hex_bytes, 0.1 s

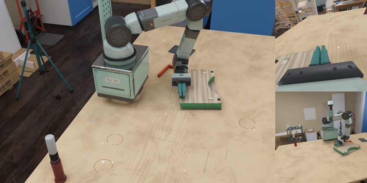R 177 922 1234, -6 31 -95, -100 0 6, 6. Camera 1749, -3 58 81, 100 5 0

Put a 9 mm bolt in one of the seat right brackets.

7F3800804800800800FFF
